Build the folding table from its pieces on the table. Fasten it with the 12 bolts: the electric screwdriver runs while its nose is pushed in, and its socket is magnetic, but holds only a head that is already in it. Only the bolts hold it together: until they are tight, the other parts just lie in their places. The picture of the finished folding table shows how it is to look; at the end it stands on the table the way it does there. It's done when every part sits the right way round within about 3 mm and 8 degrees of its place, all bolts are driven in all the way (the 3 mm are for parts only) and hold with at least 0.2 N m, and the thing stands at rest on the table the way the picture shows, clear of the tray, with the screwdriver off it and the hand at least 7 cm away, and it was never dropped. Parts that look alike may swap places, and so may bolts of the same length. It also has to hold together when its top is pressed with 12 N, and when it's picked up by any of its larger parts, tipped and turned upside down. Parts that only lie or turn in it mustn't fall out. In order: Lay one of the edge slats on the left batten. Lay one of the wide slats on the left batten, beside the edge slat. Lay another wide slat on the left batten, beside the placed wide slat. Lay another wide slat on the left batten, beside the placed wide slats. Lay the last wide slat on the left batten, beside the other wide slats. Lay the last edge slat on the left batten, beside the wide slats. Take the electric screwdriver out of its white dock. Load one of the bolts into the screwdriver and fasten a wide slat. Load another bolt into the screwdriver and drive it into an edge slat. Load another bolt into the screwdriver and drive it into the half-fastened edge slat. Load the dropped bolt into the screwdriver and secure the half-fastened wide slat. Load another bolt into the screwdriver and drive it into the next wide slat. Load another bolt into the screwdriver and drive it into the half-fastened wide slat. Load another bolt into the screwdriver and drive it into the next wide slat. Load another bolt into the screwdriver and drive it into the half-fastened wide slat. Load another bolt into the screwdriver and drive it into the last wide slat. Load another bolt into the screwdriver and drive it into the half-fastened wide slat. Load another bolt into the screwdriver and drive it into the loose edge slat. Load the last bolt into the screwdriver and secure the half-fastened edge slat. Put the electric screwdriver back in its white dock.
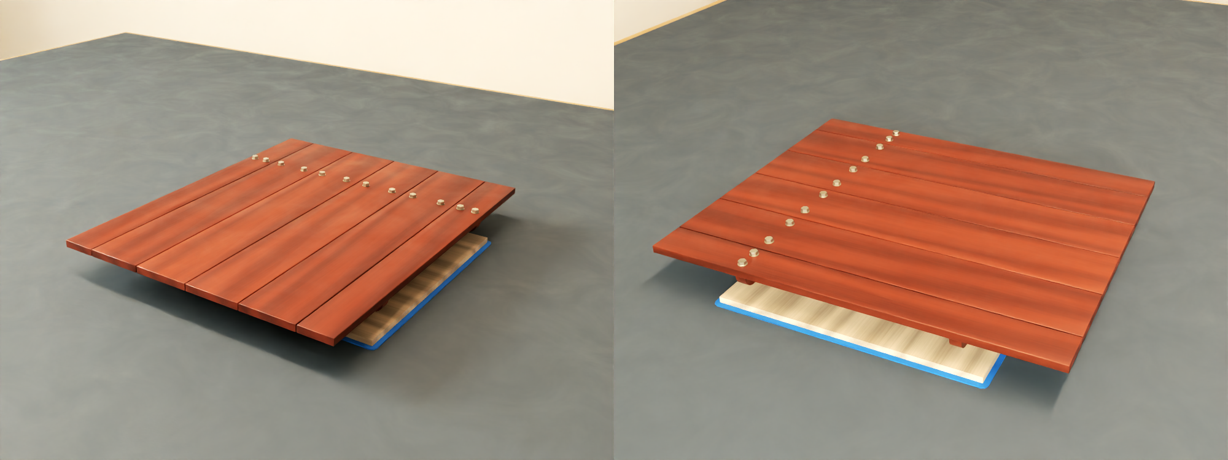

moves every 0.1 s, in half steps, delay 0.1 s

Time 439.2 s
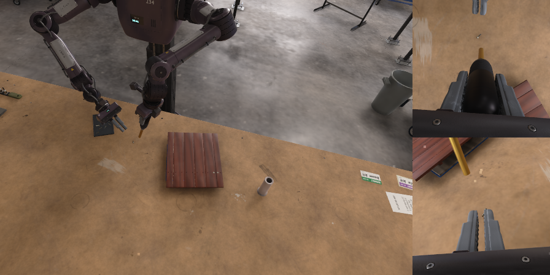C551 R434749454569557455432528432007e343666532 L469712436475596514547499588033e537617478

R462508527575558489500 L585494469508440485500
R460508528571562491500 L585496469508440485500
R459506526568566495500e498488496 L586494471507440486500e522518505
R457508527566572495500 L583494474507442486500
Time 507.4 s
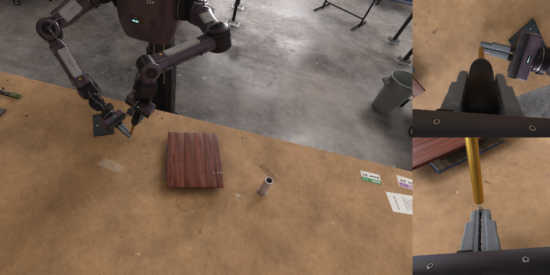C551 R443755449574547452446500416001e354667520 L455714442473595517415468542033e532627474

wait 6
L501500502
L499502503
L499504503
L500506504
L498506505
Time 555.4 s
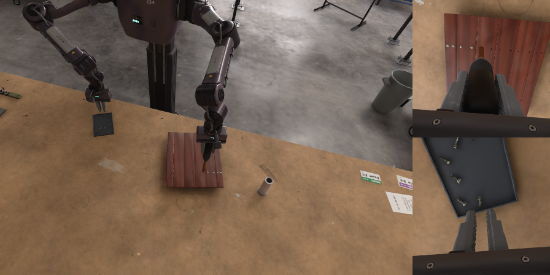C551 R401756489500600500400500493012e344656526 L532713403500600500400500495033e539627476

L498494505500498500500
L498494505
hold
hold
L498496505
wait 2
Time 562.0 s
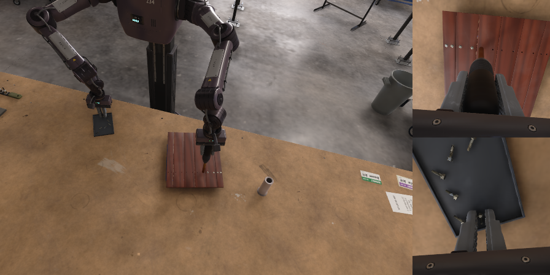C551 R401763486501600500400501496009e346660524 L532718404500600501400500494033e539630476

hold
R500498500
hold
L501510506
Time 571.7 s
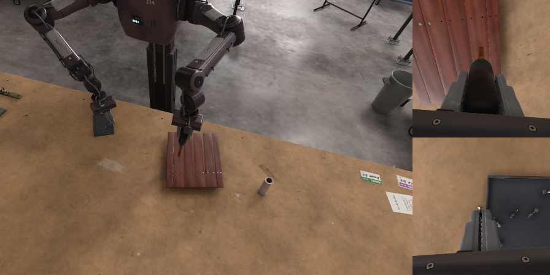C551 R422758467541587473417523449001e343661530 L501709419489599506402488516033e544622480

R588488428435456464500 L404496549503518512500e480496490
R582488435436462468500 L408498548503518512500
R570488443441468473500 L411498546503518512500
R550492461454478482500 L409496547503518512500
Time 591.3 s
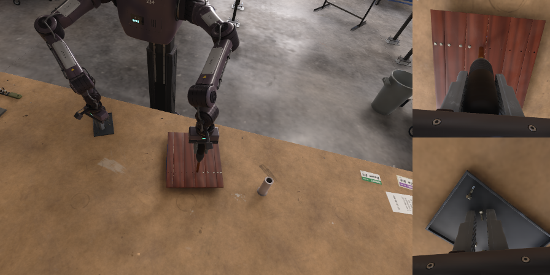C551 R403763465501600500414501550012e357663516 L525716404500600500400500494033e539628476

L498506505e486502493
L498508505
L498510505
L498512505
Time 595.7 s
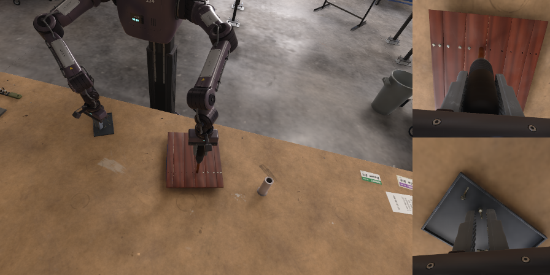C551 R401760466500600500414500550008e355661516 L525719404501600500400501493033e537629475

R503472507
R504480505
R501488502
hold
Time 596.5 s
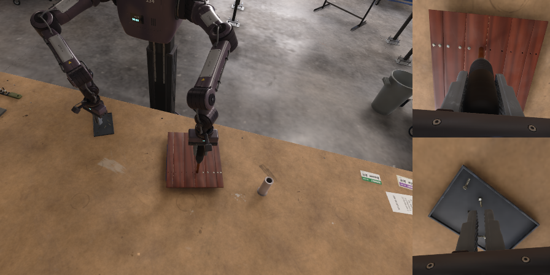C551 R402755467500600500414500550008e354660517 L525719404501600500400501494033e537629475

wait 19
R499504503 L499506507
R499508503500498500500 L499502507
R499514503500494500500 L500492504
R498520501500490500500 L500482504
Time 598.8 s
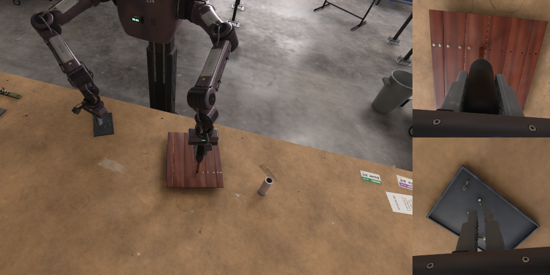C551 R401758467500600500412500548008e354660517 L525718404500600500400500494033e538628476

R499522503500492500500 L498470505
R500520504497494499500 L497454508
R498518505497496499500 L500456509
R498514505500498500500 L499468507
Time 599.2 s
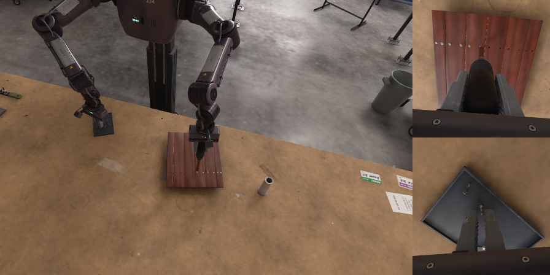C551 R401762467500600500410501544008e355662517 L525711404500600500400500494033e539625477

R501510502 L497482504
R500506500 L499494503
hold
hold
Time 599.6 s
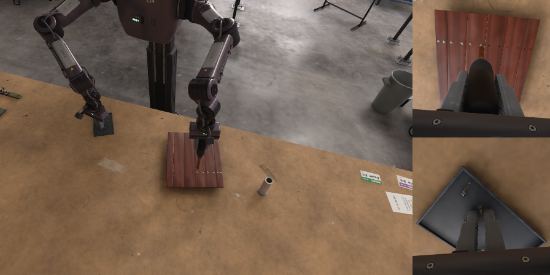C551 R402764467500600500410500544008e356663516 L525709404500600500400500494033e539624477

R498502501499500498503
R498502501499500498503
R498502501500500500503
R498502501500500500503
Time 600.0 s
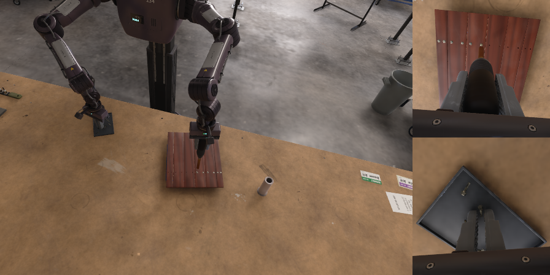C551 R402764467501600500410500543009e356663516 L525709404500600500400500494033e539624477

R498502501498500501503
R497502504498500501496
hold
hold
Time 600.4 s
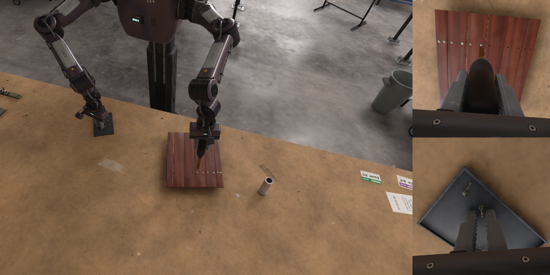C551 R402764467500600500410500543006e356663516 L525709404500600500400500494033e539624477

hold
hold
hold
hold
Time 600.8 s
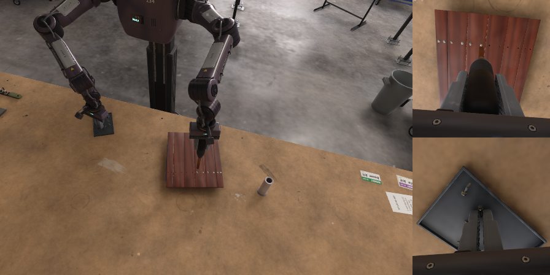C551 R402764467500600500410500543004e356663517 L525709404500600500400500494033e539624477

R497502504500500500495
hold
R499502503
hold
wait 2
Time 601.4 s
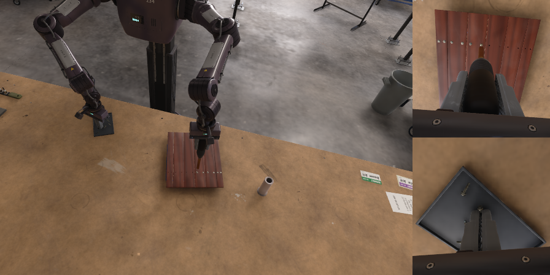C551 R401764467500600500410500543001e356663517 L525709404500600500400500494033e539624477

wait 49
R499498503 L493496508500502500500
R500492500 L484496512500504500500
R505482497496494495500 L464494521502508504500
R517474494490482489500 L438494533503512507500
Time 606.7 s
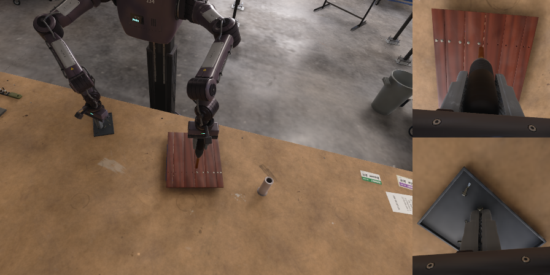C551 R402762466502600499409502542001e355662517 L521709406499600501400499498033e540624477

R532478487484468481500 L425494542504516509500e494488501
R546488481475454474500 L418496547504518509500
R561492474463440469500 L413496550505518511500e490490498
R571492469453432467500 L409496551506520513500
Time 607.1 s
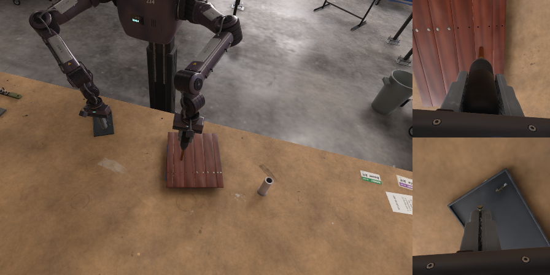C551 R414759461527595482404527498001e349661522 L501709416491599505401490512033e541621478

R576492469446432470500 L409494551503520512500
R577494471443438474500 L415496549503518512500
R572492471438444476500 L418494547503518512500
R569492472433446480500e511526506 L418494547503518512500e478502490
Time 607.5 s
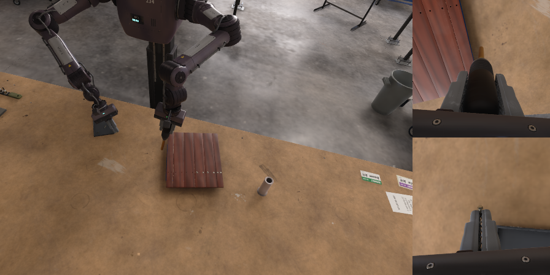C551 R429757454553577465420531449001e347666527 L484709426484598509405483525033e540622477

R565490474432452483500 L415494549504518514500
R561490476434460487500 L409496551504520514500
R548492484447472490500 L417500550501518513500
R529494491465482492500 L428504545501516511500e475508490
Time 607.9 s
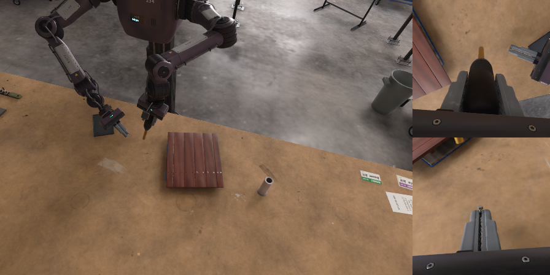C551 R442755449573550453444504417001e352672526 L463709437476596515412472539033e536624476

R514498498481492498500 L445510534502512508500
R506498499493498499500 L463516524501506506500
L478516515
L489510510
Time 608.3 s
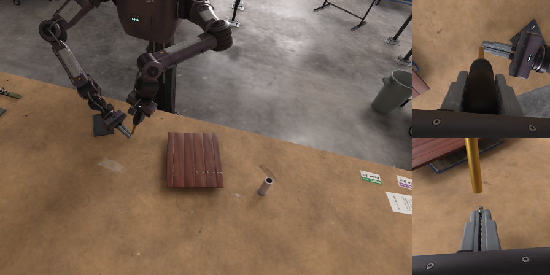C551 R444755448575546452446500416001e353674526 L455712441473595516415469542033e532626474

L496504506500502500500
hold
hold
R499498503
hold
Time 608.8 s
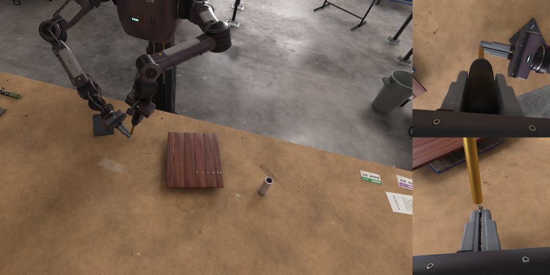C551 R444755448575547452446500416001e353674526 L455713442474595517415469543033e532627474

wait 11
L501498502
L500502500
L498504501
L497504504
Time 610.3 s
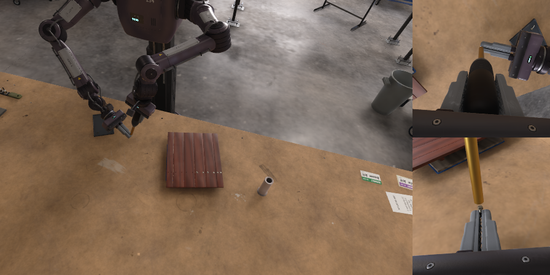C551 R444755448575547452446500416001e353674526 L455714442474595517415469543033e531627474

L497504504
L499502503
L500500504
L501500506
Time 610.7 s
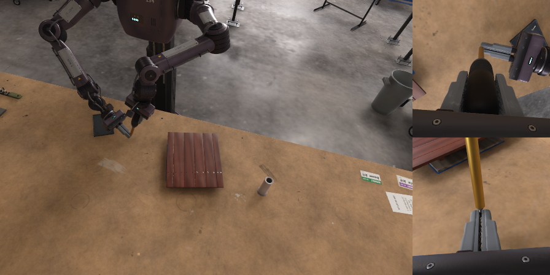C551 R444755448575547452446500416001e353674526 L454716442474595517415469543033e531628474

L503500505497508504500
L504498503494522505500
L503498501492528506500
L500498500491530504500e484488499
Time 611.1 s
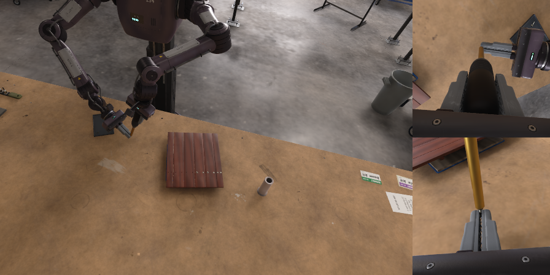C551 R444755448574547452446500416001e353674526 L455716442473595516425468558033e532627474

L497498499491530504500
L496496500491530504500
R502496504 L495496503492528506500
L496496506492528506500
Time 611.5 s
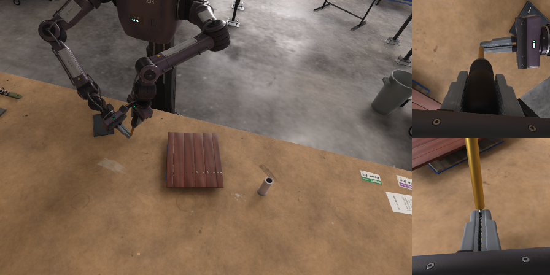C551 R443755448574547452446500416001e353674526 L454716441474595517439470573033e530625474

L499494507490530507500
L499494507491530509500
L501496506493530508500
L503496505493530508500
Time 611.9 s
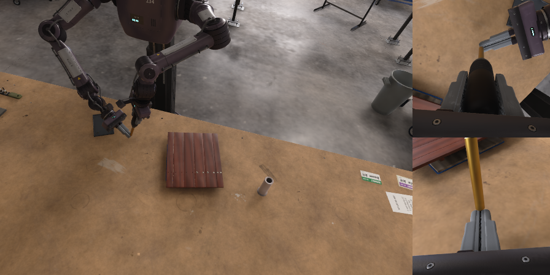C551 R444755448575546452446500416001e353674527 L454716442474595516459474587033e530623474

L501498502491538509500e491488500
L498500501488552512500
L498498501484564512500
L499498503480572514500
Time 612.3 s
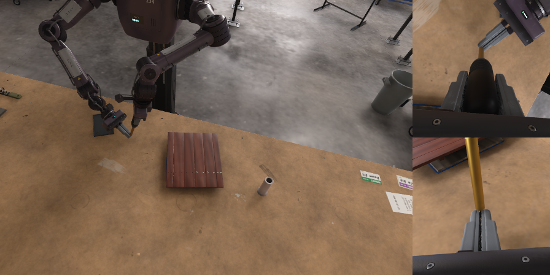C551 R443755448574547452446500416001e353674526 L454716442474595517504484599033e529620474

L499496503480576514500e485480501
L500498504479576516500
L500498504481572516500
L502498504482570513500e491498500
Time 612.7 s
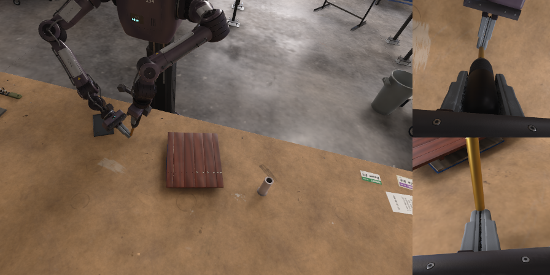C551 R443755449574547452446500416001e353674526 L454716442474595517553500585033e527616475

L501498502485554511500
L502498504493530508500
L502498504497514504500e496508495
L500498504
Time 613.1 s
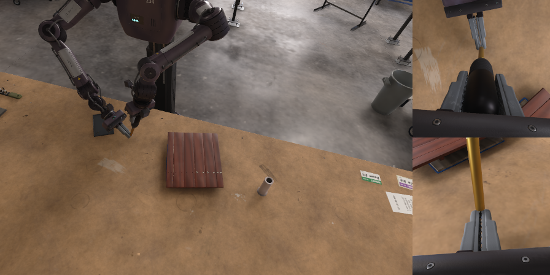C551 R444755448574547452446500416001e353674526 L454716442474595517574509567033e527616475

hold
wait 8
R501498502500500500514
R501498502500500500511
hold
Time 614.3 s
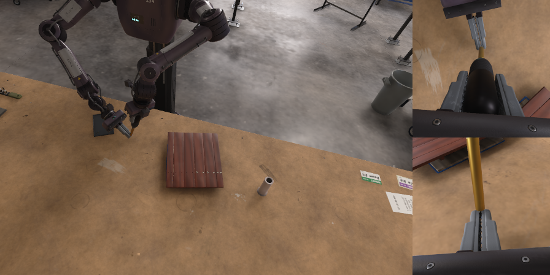C551 R444755448574547453446500416001e353674526 L454716442474595516574509567033e527617475

hold
hold
R497498504 L503492501
R494494505 L504484500
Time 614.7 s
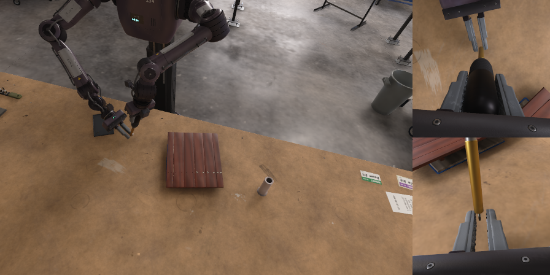C551 R443755448575547453446500416012e353674526 L454716442473595517574509566033e527617475

R487484510 L512478497501494497500
R481474516504502498496 L521476492503484496500
R476472516517510494500 L531480486504472494500
R476474516533520491500 L539486480507462490500
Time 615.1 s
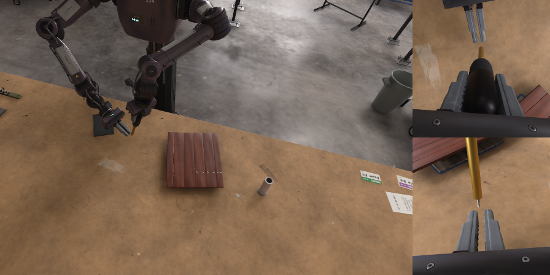C551 R440751450574547453445503417007e348670529 L457712440474595516568506573033e530615476

R477486513550532485500 L546492472509452487500
R478498510566542480500 L554496468510444484500
R479504512571550478500 L556498469508442485500
R479506512572554479500 L556496469508440485500
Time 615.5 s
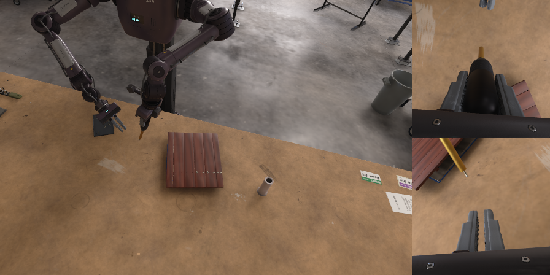C551 R435749453568558456428542445007e345669533 L468711433479597513535495593033e534617476

R479506512572558479500e501498497 L557494471507440486500e504504500
R478504510570562480500 L556494469507440486500
R478504510567564482500 L554494470506440489500
R481506511564566486500 L553496471506444489500
